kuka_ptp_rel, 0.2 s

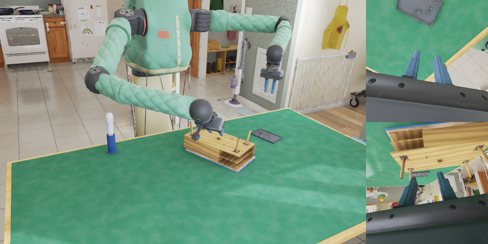R joints 66 33 -73 74 -65 83 91, 855 -102 188, -36 61 -70, -84 -54 -3, 41. L joints 85 73 -97 123 82 -80 -13, 614 397 231, 0 0 -100, -89 -45 0, 28. Torso joints 762. Base. Camera 1829 -773 766, -81 42 -42, 45 89 2

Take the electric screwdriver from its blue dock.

R: PTP_REL {A1 0.14, A2 5.50, A3 -0.27, A4 7.73, A5 -3.08, A6 -0.64, A7 -2.73}
R: GRIP(43.9)
L: PTP_REL {A1 -0.02, A2 0.00, A3 -0.01, A4 -0.08, A5 0.03, A6 0.04, A7 -0.08}
